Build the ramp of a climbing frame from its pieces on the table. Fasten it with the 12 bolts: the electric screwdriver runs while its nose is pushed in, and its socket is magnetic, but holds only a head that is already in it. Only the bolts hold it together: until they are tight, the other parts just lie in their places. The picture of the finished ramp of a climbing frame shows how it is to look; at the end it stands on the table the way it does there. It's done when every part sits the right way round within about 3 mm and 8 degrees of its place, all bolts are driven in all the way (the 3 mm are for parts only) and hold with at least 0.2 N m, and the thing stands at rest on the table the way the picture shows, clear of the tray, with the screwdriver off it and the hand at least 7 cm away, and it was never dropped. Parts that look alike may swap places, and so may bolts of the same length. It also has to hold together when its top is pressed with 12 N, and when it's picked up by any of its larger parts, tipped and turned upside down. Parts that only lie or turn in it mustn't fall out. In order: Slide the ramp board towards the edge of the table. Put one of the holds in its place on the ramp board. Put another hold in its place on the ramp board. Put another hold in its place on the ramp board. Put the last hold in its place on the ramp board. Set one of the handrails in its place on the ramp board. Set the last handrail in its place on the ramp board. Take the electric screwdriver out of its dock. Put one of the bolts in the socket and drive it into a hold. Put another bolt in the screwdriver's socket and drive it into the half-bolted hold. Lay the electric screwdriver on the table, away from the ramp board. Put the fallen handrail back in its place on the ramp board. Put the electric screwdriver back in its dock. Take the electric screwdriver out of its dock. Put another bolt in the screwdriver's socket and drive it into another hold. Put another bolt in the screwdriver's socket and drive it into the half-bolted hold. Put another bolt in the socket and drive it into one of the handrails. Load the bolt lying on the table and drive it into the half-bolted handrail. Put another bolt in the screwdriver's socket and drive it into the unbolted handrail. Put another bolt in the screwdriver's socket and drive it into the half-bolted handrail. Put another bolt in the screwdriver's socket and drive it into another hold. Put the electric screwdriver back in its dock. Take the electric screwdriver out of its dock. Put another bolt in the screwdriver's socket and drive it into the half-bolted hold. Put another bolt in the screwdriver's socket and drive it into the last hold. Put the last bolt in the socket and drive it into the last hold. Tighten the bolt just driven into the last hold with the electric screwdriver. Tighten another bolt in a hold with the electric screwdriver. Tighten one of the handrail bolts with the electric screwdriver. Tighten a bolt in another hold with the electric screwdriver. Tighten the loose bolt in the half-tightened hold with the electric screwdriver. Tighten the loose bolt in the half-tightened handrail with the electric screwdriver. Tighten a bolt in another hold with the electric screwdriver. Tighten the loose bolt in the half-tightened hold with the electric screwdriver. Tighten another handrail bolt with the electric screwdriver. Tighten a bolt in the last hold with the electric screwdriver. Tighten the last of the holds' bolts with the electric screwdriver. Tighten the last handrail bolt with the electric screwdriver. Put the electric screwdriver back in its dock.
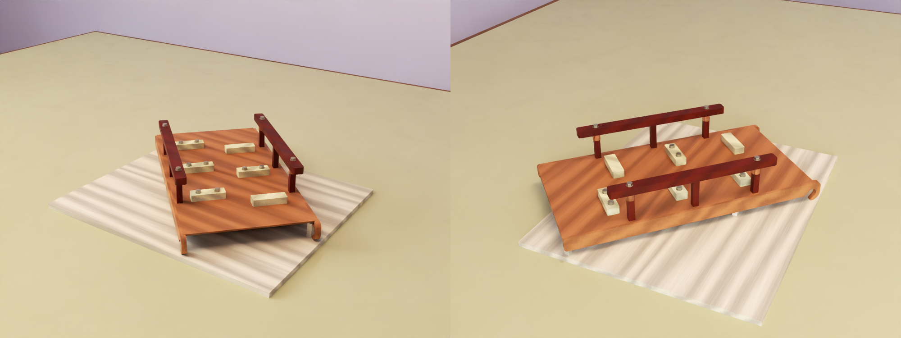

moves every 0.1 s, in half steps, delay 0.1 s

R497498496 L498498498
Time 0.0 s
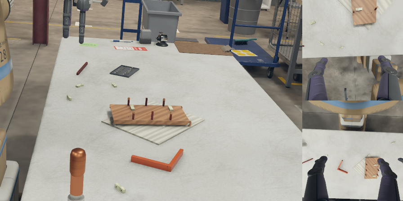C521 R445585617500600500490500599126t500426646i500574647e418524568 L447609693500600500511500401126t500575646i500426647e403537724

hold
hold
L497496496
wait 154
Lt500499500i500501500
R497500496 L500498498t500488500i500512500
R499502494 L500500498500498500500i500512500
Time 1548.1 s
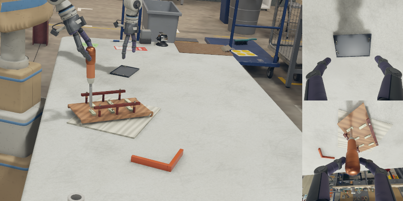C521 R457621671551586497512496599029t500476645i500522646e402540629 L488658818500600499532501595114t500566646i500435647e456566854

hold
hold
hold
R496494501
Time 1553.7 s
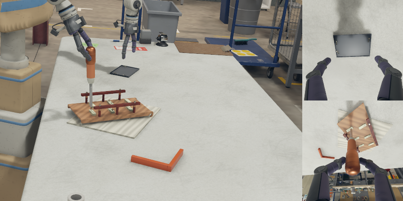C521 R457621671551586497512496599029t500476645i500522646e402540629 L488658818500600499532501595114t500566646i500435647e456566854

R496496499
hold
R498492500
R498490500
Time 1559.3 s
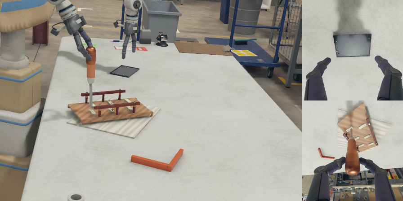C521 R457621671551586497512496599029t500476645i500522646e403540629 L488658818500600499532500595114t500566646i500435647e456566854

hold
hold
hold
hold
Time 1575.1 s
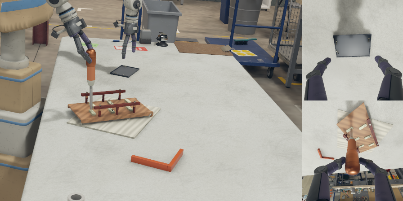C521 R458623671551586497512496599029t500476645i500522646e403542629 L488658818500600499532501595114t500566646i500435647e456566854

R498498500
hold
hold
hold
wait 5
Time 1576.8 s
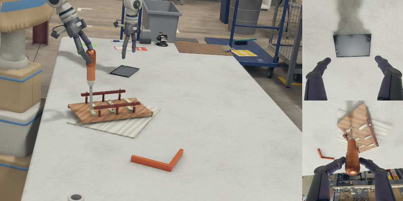C521 R458623671551586497512496599029t500476645i500522646e403542629 L488658818500600499532501595114t500566646i500435647e456566854

hold
hold
hold
hold
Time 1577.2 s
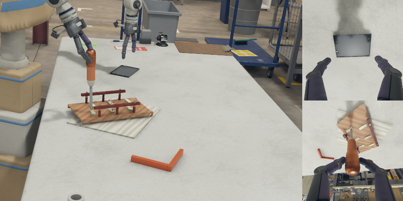C521 R458623671551586497512496599029t500476645i500522646e403542629 L488658818500600499532501595114t500566646i500435647e456566854

hold
hold
hold
hold
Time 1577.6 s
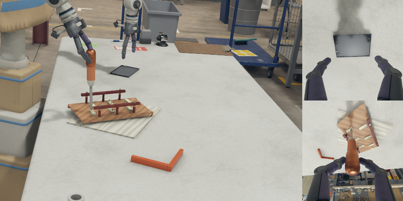C521 R458623671551586497512496599029t500476645i500522646e403542629 L488658818500600499532501595114t500566646i500435647e456566854

hold
hold
hold
hold
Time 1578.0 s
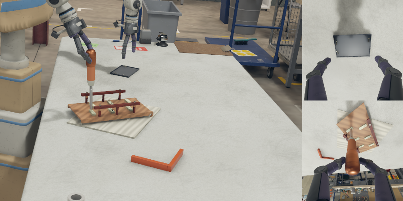C521 R458623671551586497512496599029t500476645i500522646e403542629 L488658818500600499532501595114t500566646i500435647e456566854

hold
hold
hold
hold
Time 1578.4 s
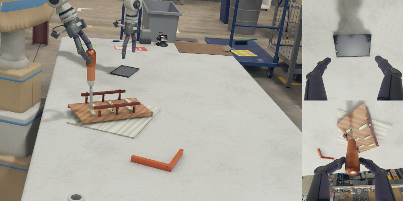C521 R458623671551586497512496599029t500476645i500522646e403542629 L488658818500600499532501595114t500566646i500435647e456566854

hold
hold
hold
hold
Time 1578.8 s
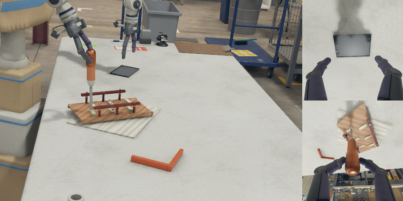C521 R458623671551586497512496599029t500476645i500522646e403542629 L488658818500600499532501595114t500566646i500435647e456566854

R498502498
R498506498e502502502
R496508499
R498506500
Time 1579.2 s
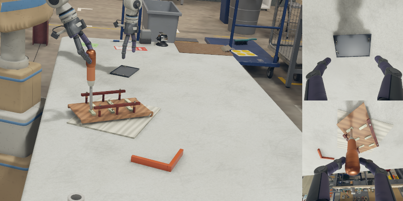C521 R458624671551586497512496599029t500476645i500522646e403542629 L488658818500600499532501595114t500566646i500435647e456566854

hold
hold
R496504499
hold
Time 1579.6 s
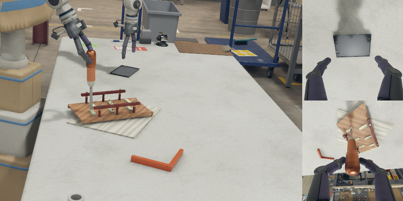C521 R458624671551586497512496599029t500476645i500521646e403542629 L488658818500600499532501595114t500566646i500435647e456566854

R496506499
hold
hold
R494504499
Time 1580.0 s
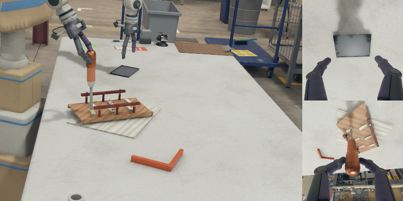C521 R458624671551586497512496599029t500476645i500521646e404542629 L488658818500600499532501595114t500566646i500435647e456566854

hold
R495504497
hold
R498504498
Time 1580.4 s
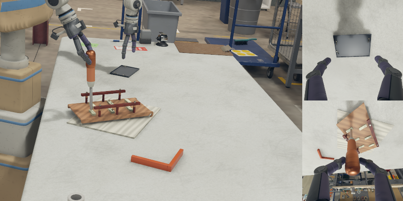C521 R458625671551586497512497599029t500476645i500521646e403542629 L488658818500600499532501595114t500566646i500435647e456566854

hold
hold
hold
hold
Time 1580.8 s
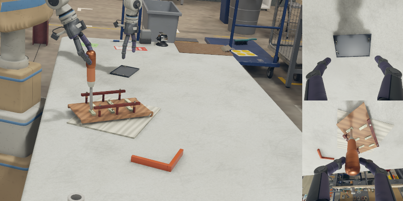C521 R458625671551586497512496599029t500476645i500521646e403542629 L488658818500600499532501595114t500566646i500435647e456566854

hold
hold
R498498498
R496496499
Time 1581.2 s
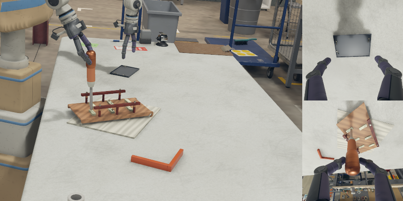C521 R458625671551586497512496599029t500476645i500521646e403542629 L488658818500600499532501595114t500566646i500435647e456566854

R496496499
hold
hold
hold
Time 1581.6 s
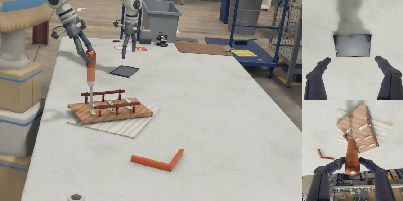C521 R458624671551586497512496599029t500476645i500521646e403542629 L488658818500600499532501595114t500566646i500435647e456566854

hold
hold
hold
hold
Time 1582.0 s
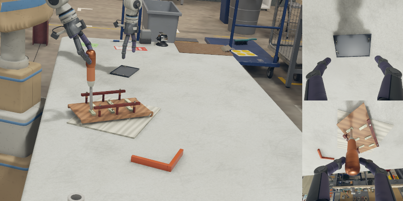C521 R458624671551586497512496599029t500476645i500521646e403542629 L488658818500600499532501595114t500566646i500435647e456566854

hold
hold
hold
R498484498
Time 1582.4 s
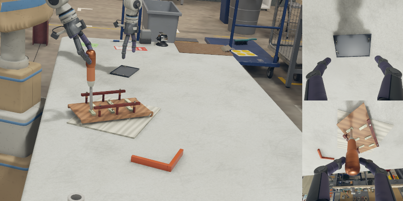C521 R458624671551586497512496599029t500476645i500521646e403542629 L488658818500600499532501595114t500566646i500435647e456566854

R498458498
R500448500
R498464502
hold
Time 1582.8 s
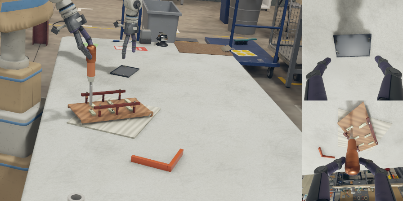C521 R458618671551586497512496599029t500476645i500521646e402538629 L488658818500600499532500595114t500566646i500435647e456566854

R498496500
hold
hold
hold
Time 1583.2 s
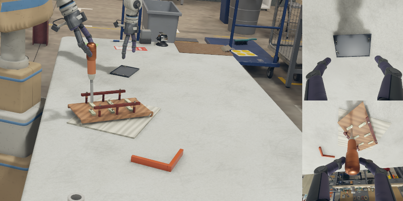C521 R458617671551586497512496599029t500476645i500521646e401538629 L488658818500600499532501595114t500566646i500435647e456566854

hold
hold
hold
hold
